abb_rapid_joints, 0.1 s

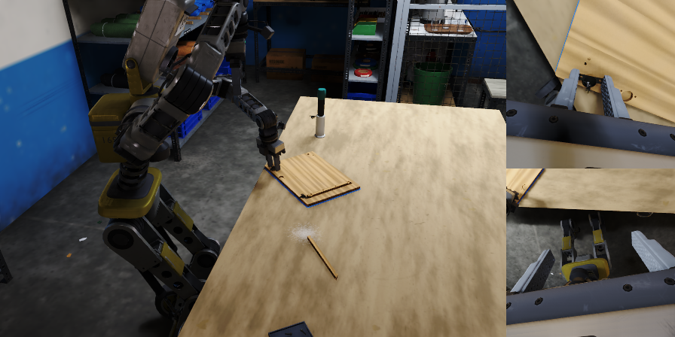R joints 137 30 -84 90 -46 116 -108, 320 -118 492, 0 -1 -100, 1 -100 1, 110. L joints 63 51 -82 110 60 -85 -80, 418 228 31, 12 11 -99, 63 -77 -1, 32. Torso joints 375. Base. Camera 392 -1236 888, -3 86 -51, 100 2 -4
T_ROB_R: MoveAbsJ [136.8,30.4,-84.4,90.5,-45.6,115.6,-107.6], vmax, fine, tool0;
T_ROB_R: g_MoveTo 110.0;
T_ROB_L: MoveAbsJ [62.7,50.9,-82.3,110.2,59.7,-85.0,-80.4], vmax, fine, tool0;
T_ROB_L: g_MoveTo 32.5;
Set_torso [375.5];
Set_base [0.0,0.0,0.0];

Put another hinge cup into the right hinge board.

T_ROB_L: MoveAbsJ [61.9,50.0,-81.4,109.5,59.6,-86.8,-72.7], vmax, fine, tool0;
T_ROB_L: g_MoveTo 22.6;
